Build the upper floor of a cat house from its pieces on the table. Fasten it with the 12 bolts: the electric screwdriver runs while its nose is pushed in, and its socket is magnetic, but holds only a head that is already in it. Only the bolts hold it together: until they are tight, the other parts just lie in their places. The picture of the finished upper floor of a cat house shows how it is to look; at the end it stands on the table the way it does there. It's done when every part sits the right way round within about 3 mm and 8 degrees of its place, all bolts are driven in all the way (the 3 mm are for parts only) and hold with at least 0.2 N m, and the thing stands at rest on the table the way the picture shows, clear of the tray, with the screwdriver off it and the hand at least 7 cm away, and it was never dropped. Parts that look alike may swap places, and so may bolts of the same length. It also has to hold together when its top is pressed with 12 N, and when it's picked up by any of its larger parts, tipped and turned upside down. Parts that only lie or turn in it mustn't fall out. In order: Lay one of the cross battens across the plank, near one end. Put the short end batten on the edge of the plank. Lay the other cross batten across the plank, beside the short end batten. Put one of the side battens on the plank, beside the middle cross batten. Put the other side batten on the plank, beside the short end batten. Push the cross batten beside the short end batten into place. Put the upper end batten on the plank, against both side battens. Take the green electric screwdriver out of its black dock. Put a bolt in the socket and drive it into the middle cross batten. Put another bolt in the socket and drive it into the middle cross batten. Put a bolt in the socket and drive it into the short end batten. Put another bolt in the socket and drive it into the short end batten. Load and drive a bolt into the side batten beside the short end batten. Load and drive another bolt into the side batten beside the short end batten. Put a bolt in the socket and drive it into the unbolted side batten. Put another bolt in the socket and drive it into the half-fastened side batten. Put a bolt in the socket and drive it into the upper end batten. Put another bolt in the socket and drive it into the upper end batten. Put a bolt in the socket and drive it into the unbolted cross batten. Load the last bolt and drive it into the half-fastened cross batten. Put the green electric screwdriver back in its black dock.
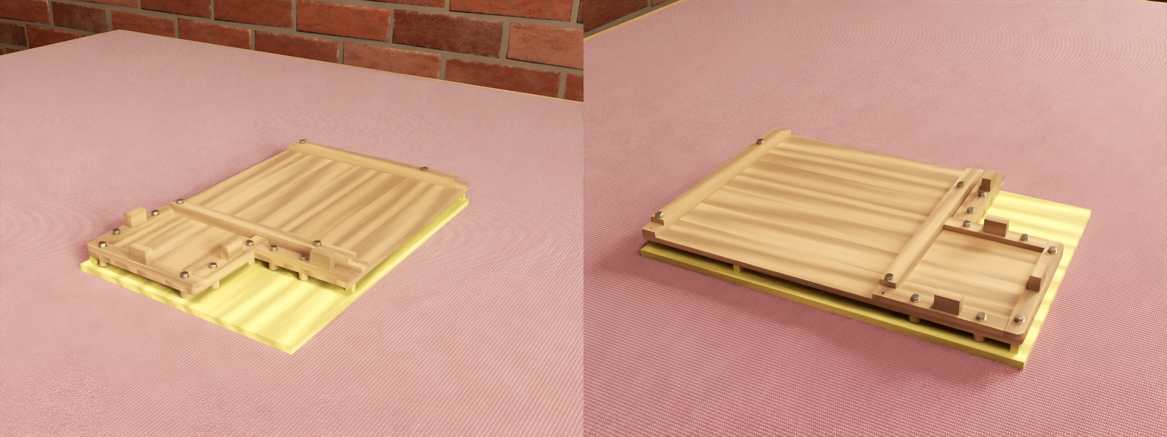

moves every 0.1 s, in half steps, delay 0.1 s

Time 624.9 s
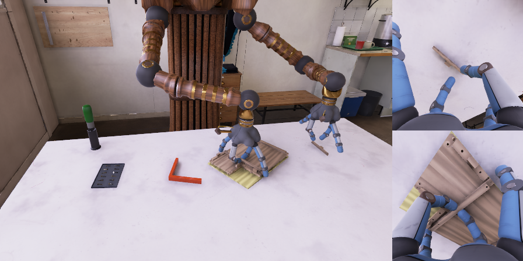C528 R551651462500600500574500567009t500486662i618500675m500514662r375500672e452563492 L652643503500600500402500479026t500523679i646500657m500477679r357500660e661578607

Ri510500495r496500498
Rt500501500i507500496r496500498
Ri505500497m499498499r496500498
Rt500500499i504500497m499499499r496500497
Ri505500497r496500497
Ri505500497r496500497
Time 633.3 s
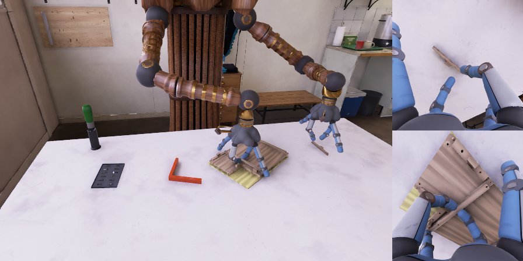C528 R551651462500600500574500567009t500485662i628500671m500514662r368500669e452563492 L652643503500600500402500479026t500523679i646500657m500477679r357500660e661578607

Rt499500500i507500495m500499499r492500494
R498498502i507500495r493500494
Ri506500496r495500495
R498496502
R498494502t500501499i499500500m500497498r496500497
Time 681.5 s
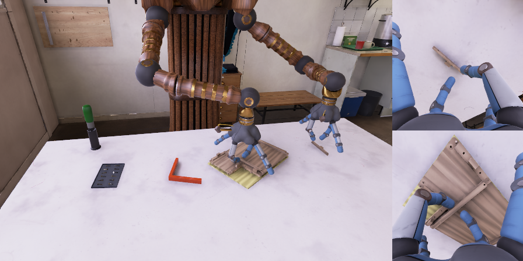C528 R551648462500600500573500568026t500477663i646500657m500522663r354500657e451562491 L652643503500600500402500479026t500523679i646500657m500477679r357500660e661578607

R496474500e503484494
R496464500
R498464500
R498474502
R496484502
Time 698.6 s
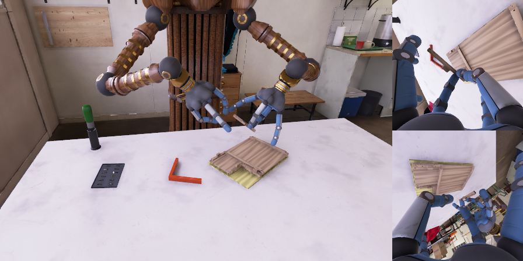C528 R526601473569571514569429514031t500472679i646500657m500523679r354500657e397585521 L559613473443581486551548572000t500509678i616500676m500491678r384500677e651575571

Rt500511495i492500506m500483491r508500506 L432480481456550507500e474510469
Ri492500506m500488493r508500506 L439484481462546506500
Ri492500506m500494497r508500506 L454488483470536505500
Ri492500505m500499500r508500505 L469490489480522504500
Ri492500505r508500505 L484492498488510503500
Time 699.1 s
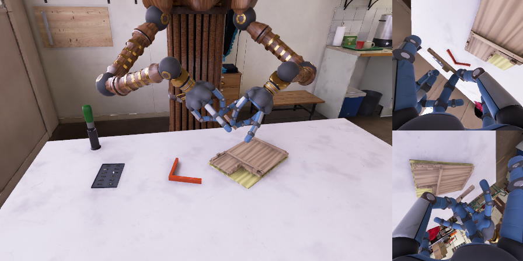C528 R526601473569571514569429514005t500482673i636500665m500506670r365500666e397585521 L541608467432572487569569521000t500509678i616500676m500491678r384500677e644578563

Rt500501500i492500505r508500505
Ri493500504r508500505
Rt500501500i492500504r508500504 L500500502
Rt500495505i517500489m500517508r483500489 Lm500518488
Rr482500488
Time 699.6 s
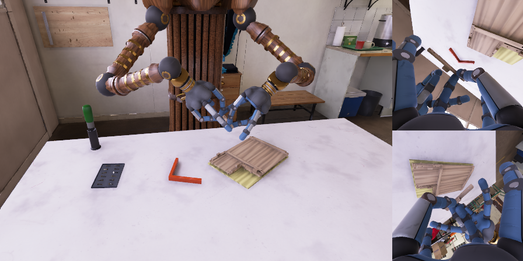C528 R526601473569571514569429514004t500483673i624500672m500506671r377500673e397585521 L538607467431571486569571514000t500509678i616500676m500491678r384500677e643579563

Rt500496504r484500489
Ri507500493r491500492
Rr494500495
Ri504500497
Ri503500497
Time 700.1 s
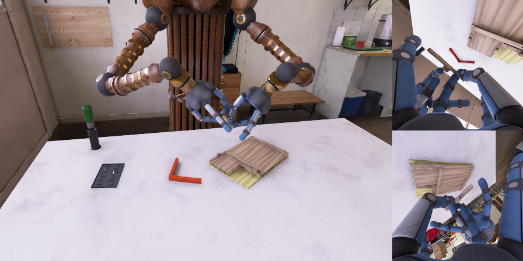C528 R526601473569571514569429514026t500477679i643500661m500522678r357500659e397585521 L538607467431571486569571514000t500509678i616500676m500491678r384500677e643579563

Ri504500496
Ri502500498
hold
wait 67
R500500502
R506504503
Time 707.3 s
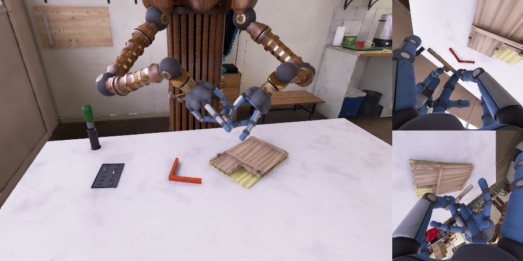C528 R526601473569571514569429514026t500477679i646500657m500523678r354500657e397585521 L538607467431571486569571514000t500509678i616500676m500491678r384500677e643579563

R510508503498500498500
R515510504496498498500e506502497
R517510504
R517510504498500498500
R515510506
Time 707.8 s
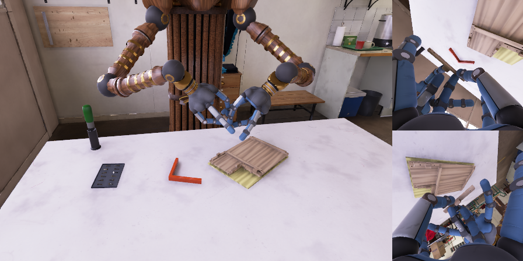C528 R529604473570570513569429516026t500477679i646500657m500523678r354500657e398586521 L538607467431571486569571514000t500509678i616500676m500491678r384500677e643579563

R511510505498500500500
R509508505
R507504505
hold
R500500502
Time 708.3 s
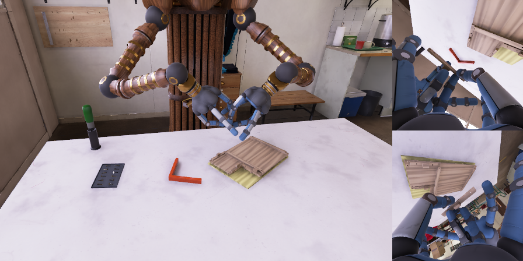C528 R532606474570570512568429516026t500477679i646500657m500523678r354500657e400588521 L538607467431571486569571514000t500509678i616500676m500491678r384500677e643579563

Rt500502500m500499500
Rt500504500m500496500
Rt500504500
Rt500505500m500496500
Rt500504500m500496500
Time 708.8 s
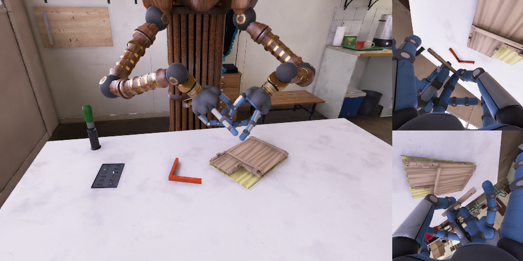C528 R532606474570570512568429516019t500481679i646500657m500520679r354500657e400588521 L538607467431571486569571514000t500509678i616500676m500491678r384500677e643579563

Rt500505500m500496500
Rt500505500m500495500
Rt500505500m500495500
Rt500505500m500495500
Rt500500499m500495500
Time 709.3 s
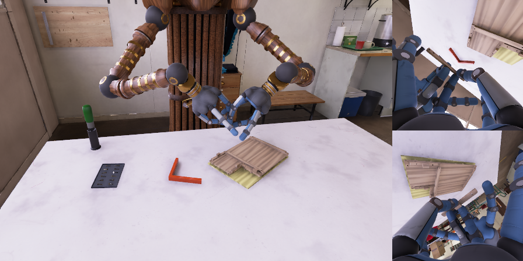C528 R532606474570570512568429516006t500488679i646500657m500514679r354500657e400588521 L539607467431571486569571514000t500510678i616500676m500491678r384500677e643579563

Rt500503498i499500501m500496497r501500501
Rt500506496i494500505m500492494r506500505
Rt500510495i493500506m500489493r507500506
Rt500508495i492500506r508500506
Ri492500506r508500506
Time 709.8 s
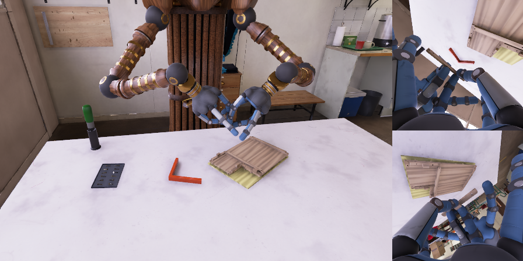C528 R532606474570570512568429516003t500489678i642500661m500512678r359500661e400588521 L538607467431571486569571514000t500509678i616500676m500491678r384500677e643579563

Rt500507496i492500506r508500506
Ri492500505r508500505
Ri492500505r508500505
Ri492500505r508500505 Lt500489494m500516490
Ri492500505r508500505 Lt500495497m500507496
